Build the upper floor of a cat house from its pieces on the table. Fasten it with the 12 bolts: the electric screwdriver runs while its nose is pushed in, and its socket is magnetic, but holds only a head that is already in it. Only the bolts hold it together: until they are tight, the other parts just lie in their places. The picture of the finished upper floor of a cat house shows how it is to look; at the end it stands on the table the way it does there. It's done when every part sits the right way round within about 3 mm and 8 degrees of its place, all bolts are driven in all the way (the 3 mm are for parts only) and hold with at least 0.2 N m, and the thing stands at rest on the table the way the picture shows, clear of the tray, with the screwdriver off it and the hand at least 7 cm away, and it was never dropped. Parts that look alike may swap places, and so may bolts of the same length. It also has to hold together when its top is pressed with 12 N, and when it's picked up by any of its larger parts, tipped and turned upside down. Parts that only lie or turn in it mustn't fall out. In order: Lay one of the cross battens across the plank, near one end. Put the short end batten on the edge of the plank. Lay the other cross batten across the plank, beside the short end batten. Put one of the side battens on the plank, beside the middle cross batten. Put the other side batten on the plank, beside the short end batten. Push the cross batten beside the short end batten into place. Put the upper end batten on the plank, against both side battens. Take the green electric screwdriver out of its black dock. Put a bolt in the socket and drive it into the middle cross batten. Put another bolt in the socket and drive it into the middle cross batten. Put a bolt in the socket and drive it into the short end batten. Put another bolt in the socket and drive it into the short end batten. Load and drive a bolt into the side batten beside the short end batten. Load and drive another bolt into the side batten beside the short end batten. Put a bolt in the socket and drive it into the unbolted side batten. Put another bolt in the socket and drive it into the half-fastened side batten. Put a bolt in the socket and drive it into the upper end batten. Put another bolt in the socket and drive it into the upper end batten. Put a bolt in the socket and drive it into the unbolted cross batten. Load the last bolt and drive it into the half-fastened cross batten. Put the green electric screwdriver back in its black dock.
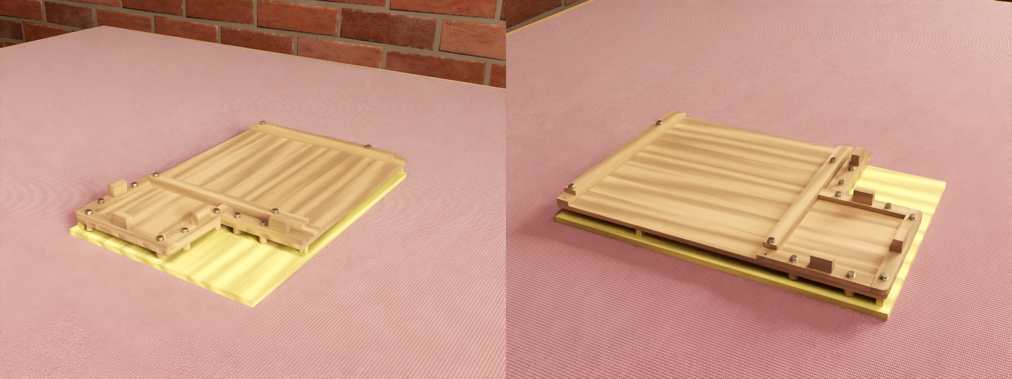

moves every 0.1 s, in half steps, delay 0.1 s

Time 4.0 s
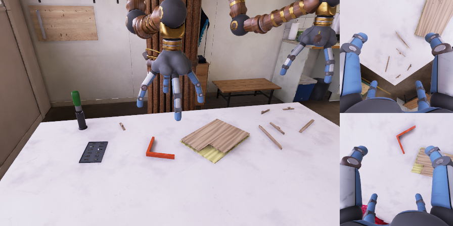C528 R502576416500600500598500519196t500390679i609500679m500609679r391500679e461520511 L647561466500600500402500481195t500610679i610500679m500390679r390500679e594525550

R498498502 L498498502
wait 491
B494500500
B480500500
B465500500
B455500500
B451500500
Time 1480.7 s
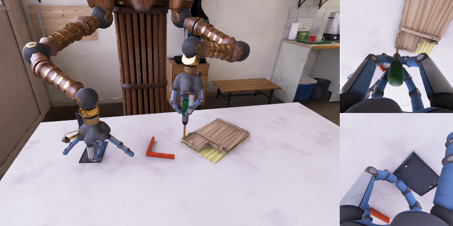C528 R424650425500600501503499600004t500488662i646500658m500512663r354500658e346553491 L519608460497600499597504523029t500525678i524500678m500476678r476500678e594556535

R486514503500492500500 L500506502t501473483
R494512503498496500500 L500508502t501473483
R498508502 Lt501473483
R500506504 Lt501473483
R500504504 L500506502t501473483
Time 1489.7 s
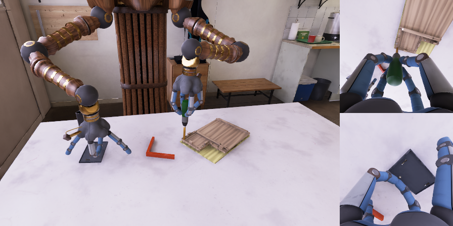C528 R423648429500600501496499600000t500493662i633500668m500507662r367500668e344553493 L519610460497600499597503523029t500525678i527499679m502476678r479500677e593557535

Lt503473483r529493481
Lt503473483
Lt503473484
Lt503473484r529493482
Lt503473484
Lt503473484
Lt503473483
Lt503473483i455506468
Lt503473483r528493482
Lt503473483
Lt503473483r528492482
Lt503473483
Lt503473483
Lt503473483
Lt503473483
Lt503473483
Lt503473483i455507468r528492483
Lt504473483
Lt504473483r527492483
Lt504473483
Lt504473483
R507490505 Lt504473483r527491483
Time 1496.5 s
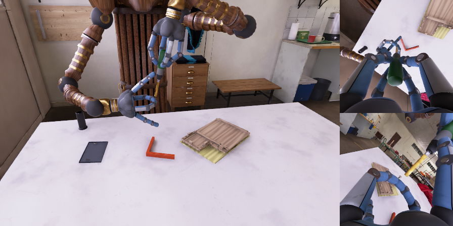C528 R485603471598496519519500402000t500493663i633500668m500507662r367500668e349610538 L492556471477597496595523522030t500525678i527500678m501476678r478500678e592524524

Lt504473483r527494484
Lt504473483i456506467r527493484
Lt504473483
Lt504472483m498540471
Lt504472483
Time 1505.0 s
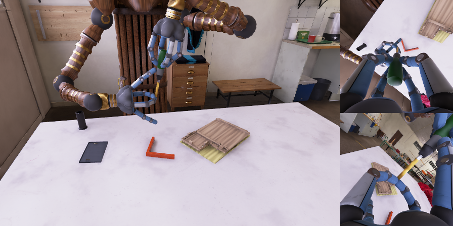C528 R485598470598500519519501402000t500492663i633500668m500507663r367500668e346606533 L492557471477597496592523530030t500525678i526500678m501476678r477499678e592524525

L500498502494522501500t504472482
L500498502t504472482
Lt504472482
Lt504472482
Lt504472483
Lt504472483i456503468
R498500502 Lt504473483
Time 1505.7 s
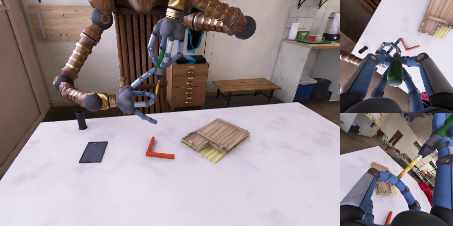C528 R485598470598500519519501402000t500492663i633500668m500507663r367500668e346606533 L492556471476597496595524522030t500525677i526500678m501476678r477499678e592525524

R498504504 Lt504472482r527498483
R498508504m500497498 Lt504472482
R498508502 Lt504472482
R498504502 Lt504472482
R498502502 Lt504472482
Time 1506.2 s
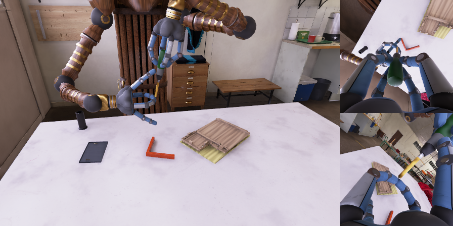C528 R484599470598500519519501402000t500492663i633500668m501507663r367500668e346607534 L492557471476597496595524522030t500525678i526500678m501476678r477500678e592525524

Lt504472483
Lt504472483
Lt504472482
Rt500502498 Lt504472482
Lt504472482
Lt504472482
L500496504500498498500t504472482
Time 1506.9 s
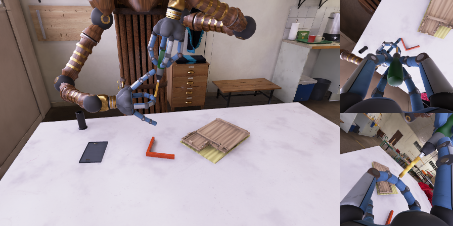C528 R484600470598500519519501402000t500492663i633500668m501507663r367500668e346607534 L492556471476597496595524522030t500525678i526500678m501476678r477500678e592525525

Lt504472482
L500496502500500500500t504472482
Lt504472482
R500498502 Lt504472482
Rm499497498 Lt504472482m499539472
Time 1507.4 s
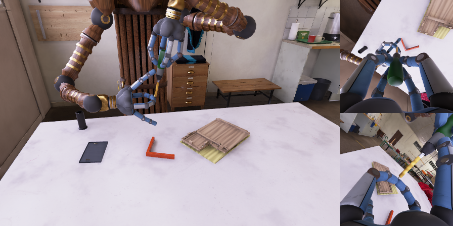C528 R484600470598500519519501402000t500492663i633500668m501507663r367500668e346607534 L492556471477597496595524522030t500525678i526500678m501476678r477500678e592525524

Lt504472482
Lt504472482
Lt504472482
Lt504472482
Lt504472482
Lt504472482r527498483
Lt504472482
Lt504472482
Lt504472482
Lt504472482
Lt504472482
Lt504472482
Lt504472482
Lt504472482
Lt504472482
Lt504472482
Lt504472482r527499483
Lt504472482
Lt504472482
Lt504472482
Lt504472482
Lt504472482
Lt504472482
Lt504472482
Lt504472482
Lt504472482
Lt504472482
Lt504472483i456502469
Lt504472483
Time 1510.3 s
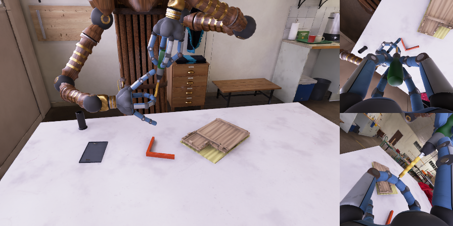C528 R484600470598500519519501402000t500492663i633500668m500507663r367500668e346607534 L492556471477597496595524522030t500525678i526500678m501476678r477500678e592525524

Lt504472482
Lt504472482m500539472r528498483
Lt504472483i457504469
Lt504472483m501539472r528497483
Lt504472483
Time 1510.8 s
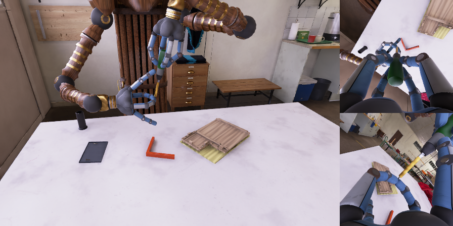C528 R484600470598500519519501402000t500492663i633500668m500507663r367500668e346607534 L492556471477597496595524522030t500525678i526500678m500476678r477501678e592525524

Lt504472483
Lt504472483
Lt504472483
Lt504472482
Lt504472482
Lt504472483
Lt504472483
Lt504472483
Lt504472483
Lt504472483
Lt504472483
Lt504472482
Lt504472482
Lt504472483m501539472
Lt504472483
Lt504472483
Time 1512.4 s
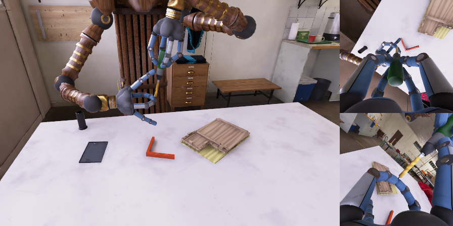C528 R484600470598500519519501402000t500492663i633500668m500507663r367500668e346607534 L492556471477597496595523522030t500525678i526500678m501476678r477500678e592525524

Lt504472482
Lt504472482
Lt504472482
Lt504472483
Lt504472483
Lt504472482
Lt504472482
Lt504472482
Lt504472482
Lt504472482
Lt504472482
Lt504472482
Lt504472482
Lt504472482
Lt504472482
Lt504472482
Lt504472482
Lt504472482
Lt504472482
Lt504472482
Lt504472482
Lt504472482
Lt504472482
Lt504472482
Lt504472482
Lt504472482r528498483
Lt504472482
Lt504472482
Lt504472482
Lt504472483
Lt504472483
Lt504472483
Lt504472483
Rt500501499m499498498 Lt504472483
Rt500501500m500499500 Lt504472483
Rt500499500m500501500 Lt504472483
Rt500498500m500502500 Lt504472483
Rt500497500m500503500 Lt504472483
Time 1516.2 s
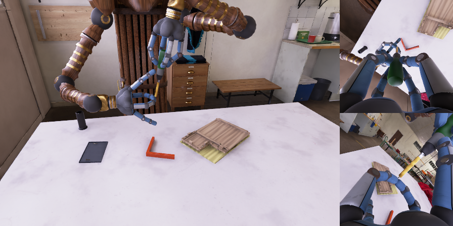C528 R484600470598500519519501402000t500492663i633500668m500508663r367500668e346607534 L492556471477597496595523522030t500525678i526500678m501476678r477500678e591525524

Rt500497500m500504500 Lt504472483
Rt500497500 Lt504472483
Rt500499500i505500497r495500497 Lt504472483
Ri508500493r491500493 Lt504472483
Ri509500493r491500493 Lt504472483
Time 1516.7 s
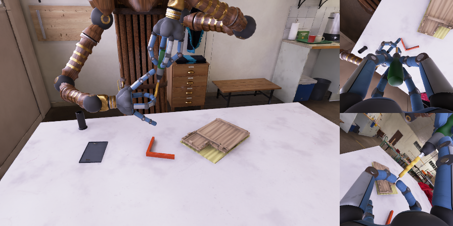C528 R484600470598500519519501402004t500488663i636500666m500512663r363500665e346607534 L492556471477597496595523522030t500525678i526500678m501476678r477500678e591525524

Ri508500494 Lt504472483
R494498503i505500496 Lt504472483
R484498500i502500498r496500496 Lt504472483
R470498497i502500498r497500497 Lt504472483
R457500495494500503500r497500497 Lt504472483
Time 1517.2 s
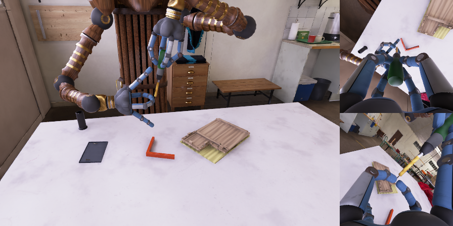C528 R481600469598500519519501402004t500488663i644500660m500512663r357500660e345607535 L492556471477597496595524522030t500525678i526500678m501476678r477500678e591525524

R451502493486496503500i503500497r495500496e480482498 L500498502t504472483
R453504495477492507500 L504504500t504472483
R461510492461488510500r497500497 L515514490500500498500t504472483r528499483
R467514491449484511500e484466463 L528526481500500496500t504472483
R469516493441482514500i504500496 L542538475501500494500t504472483
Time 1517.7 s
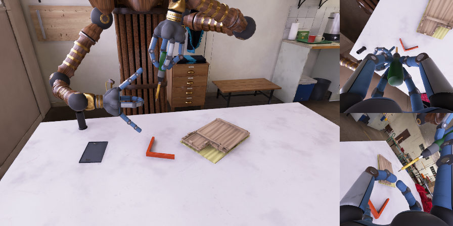C528 R469602467596511524526478406004t500488663i643500660m500512663r354500657e340602535 L494559469478597496595522522030t500525678i526500678m501476678r477500678e592526525

R469516493437480517500 L551548470501500492500t504472483i457503470m501539473e509514511
R471516495435476517500e484458463 L557556468499500490500t504472483
R472518497437474515500 L559558468499500490500t504472483
R471518495441470514500e486464463 L557558466501500490500t504472483e507516507
R471514495441466514500 L556554464501498490500t504472483
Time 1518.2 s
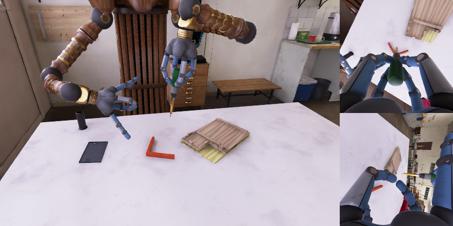C528 R460609465587540529549435442004t500488663i643500660m500512663r354500657e335593527 L509575459486599497596515522030t500525678i526501678m501476678r477500678e595531528

R472518497443464516500 L557556468501498490500t504472483
R474520497443462516500e490454463 L559554468501500490500t504472483
R473520495443458516500 L560554463501500490500t504472483
R471520495445454516500 L554552464501500492500t504472483e494508497
R470518497449452515500 L543542471499500492500t504472483
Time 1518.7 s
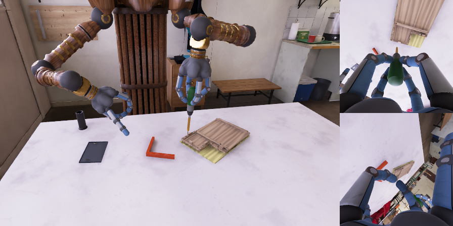C528 R451616463568568528569428506004t500488663i643500660m500512663r354500657e331581519 L526592449494600500597505523030t500525678i526501678m501476678r477500678e595535529

R472518497454450517500 L534532480t504472483
R472518497458450519500 L525526487t504472483
R474516497460448518500e500454462 L519518490500500498500t504472483i457502470
R475518497460446518500 L513514493t504472483
R473520495464446518500 L507510493t504472483
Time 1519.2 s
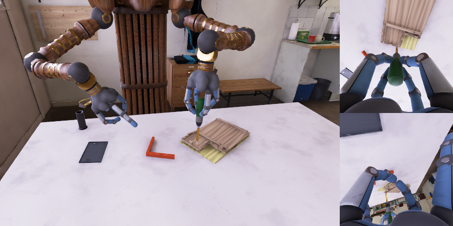C528 R443621461546586523561451562004t500488663i643500660m500512663r354500657e330570511 L533600444497600500597502522030t500525678i526501678m501476678r477500678e595538529

R474520497468444520500e508454465 L506504495t504472483
R474520497470442521500 L504500500t504472483e498496496
R474518497472440523500 Lt504472483
R472518499476442525500 L500496504t504472483
R468524497478448522500 Lt504472483
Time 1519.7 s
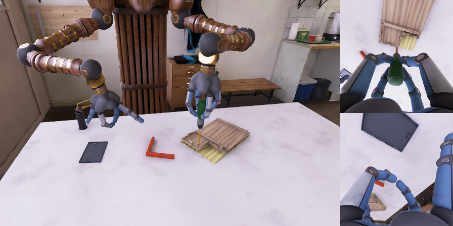C528 R434629459515598511515487598004t500488663i643500660m500512663r354500657e331558503 L535602442498600500597502522030t500525678i526501678m501476678r477500678e595538529

R464532498482456518500 Lt504472483
R455544497487468513500 Lt504472483
R447554494491480509500e485500514 Lt504472483
R443560490 Lt504472483
R447556490 Lt504472483
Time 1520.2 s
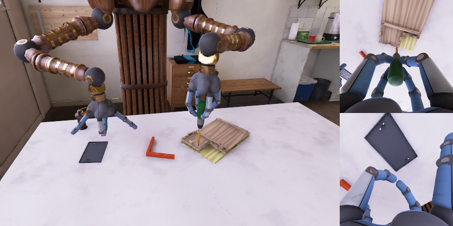C528 R422639457500600501484499599004t500488663i643500660m500512663r354500657e329553502 L535602442498600500597502522030t500525678i526501678m501476678r477500678e595538529

R463540494 Lt504472483i457501470
R482520498 Lt504472483
R494506503 Lt504472482r528500482
Lt504472482
Lt504472482
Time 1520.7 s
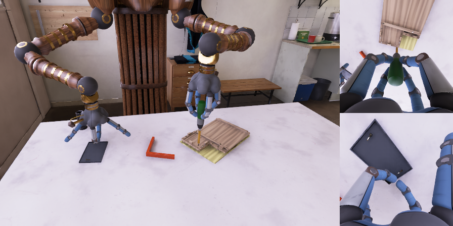C528 R414649455500600501484499599004t500488663i643500660m500512663r354500657e326556507 L535602442498600500597502522030t500525678i526501678m501476678r477500678e595538529

Lt504472483
Lt504472483
Lt504472483
Lt504472483
Lt504472483
Lt504472483
Lt504472483
Lt504472483
Lt504472483
Lt504472483
Lt504472483
Lt504472483
Lt504472483
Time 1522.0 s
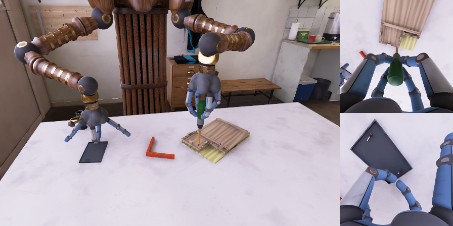C528 R414649455500600500484500599004t500488663i643500660m500512663r354500657e326556507 L535602442498600500597502522030t500525678i526501678m501476678r477500678e595538529

Lt504472483
Lt504472483
Lt504472483
Lt504472483
Lt504472483
Lt504472483
Lt504472483
Lt504472483
Lt504472483
Lt504472483
Lt504472483
Lt504472483
Lt504472483
Lt504472483
Lt504472482
Lt504472482
Lt504472483
Lt504472483
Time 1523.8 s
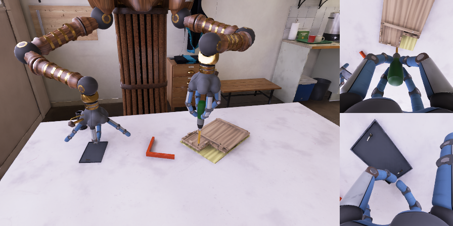C528 R414649455500600500484500599004t500488663i643500660m500512663r354500657e326556507 L535602442498600500597502522030t500525678i526501678m501476678r477500678e595538529

Lt504472483
Lt504472483
Lt504472482
Lt504472482
Lt504472483
Lt504472483
Lt504472483
Lt504472482
Lt504472482
Lt504472482r528501482
Lt504472483
Lt504472482
Lt504472482i457501469
Lt504472482
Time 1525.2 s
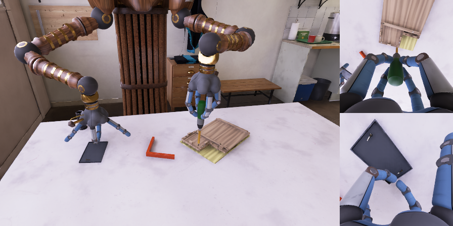C528 R414649455500600500484500599004t500488663i643500660m500512663r354500657e326556507 L535602442498600500597502522030t500525678i526501678m501476678r477500678e595538529

Lt504472482
Lt504472482
Lt504472482
Lt504472482
Lt504472482
Lt504472482
Lt504472482
Lt504472482
Lt504472482
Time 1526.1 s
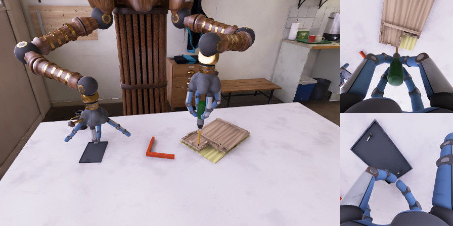C528 R414649455500600500484500599004t500488663i643500660m500512663r354500657e326556507 L535602442498600500597502522030t500525678i526500678m501476678r477500678e595538529

Lt504472482
Lt504472482r528500482
Lt504472482
Lt504472482
Lt504472482
Lt504472482
Lt504472483
Lt504472483
Lt504472482
Lt504472482
Lt504472482
Lt504472482
Lt504472483
Lt504472483
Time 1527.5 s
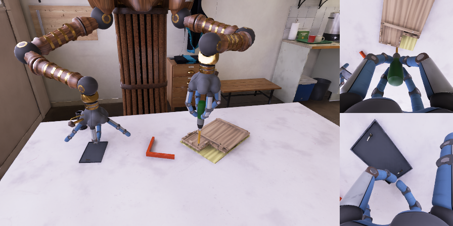C528 R414649455500600500484500599004t500488663i643500660m500512663r354500657e326556507 L535602442498600500597502522030t500525678i526500678m501476678r477500678e595538529

Lt504472482
Lt504472482
Lt504472482
Lt504472483
Lt504472483
Lt504472482
Lt504472482
Lt504472482
Lt504472483
Lt504472483
Lt504472482
Lt504472482
Lt504472482
Lt504472483
Lt504472483
Lt504472482
Lt504472482
Lt504472482
Lt504472483
Lt504472483
Lt504472482
Lt504472482
Lt504472482
Lt504472483
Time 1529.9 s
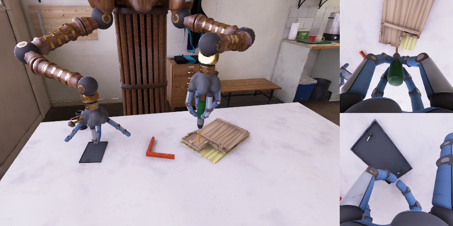C528 R414649455500600500484500599004t500488663i643500660m500512663r354500657e326556507 L535602442498600500597502522030t500525678i526500678m501476678r477500678e595538529

Lt504472483
Lt504472482
Lt504472482
Lt504472482
Lt504472483
Lt504472483
Lt504472482
Lt504472482
Lt504472483
Lt504472483
Lt504472483
Lt504472482
